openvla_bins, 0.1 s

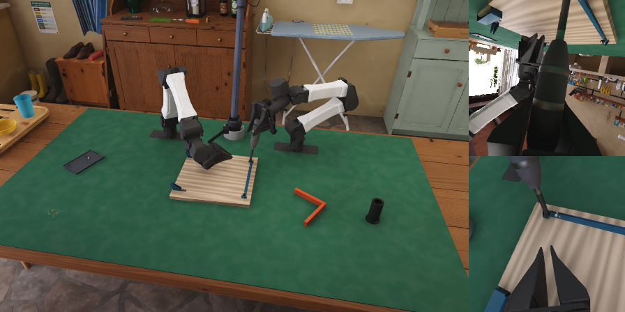R -20 -1 1471, 66 43 61, 34 56 -76, 12. L 72 -97 1442, -77 56 -31, 59 44 -67, 35. Camera 916, 0 -82 -58

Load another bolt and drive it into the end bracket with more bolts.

128 128 128 128 128 128 42 128 128 128 128 128 128 85
